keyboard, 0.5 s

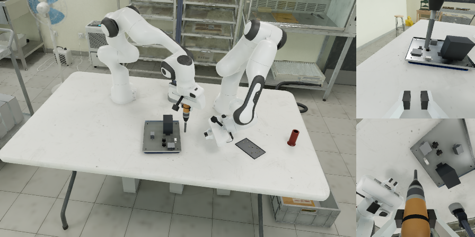R 73 810 1178, 9 99 12, -82 0 57, 35. L 193 987 1169, -92 37 -14, -18 -5 98, 15. Camera 1075, 2 60 80, 100 -4 0

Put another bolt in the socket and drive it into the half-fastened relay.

R> a89 f29 i1 q36 x35 L> d113 f12 s32 i13 q6 l26 x6
